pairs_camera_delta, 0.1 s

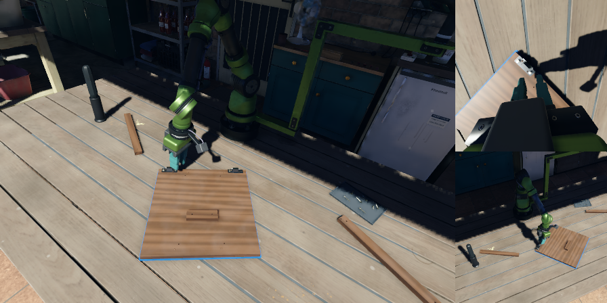R -159 34 799, -20 71 68, 50 -52 69, 22. Camera 593, 8 -78 -62

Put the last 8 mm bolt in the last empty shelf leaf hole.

position x=+1 y=-2 z=-2
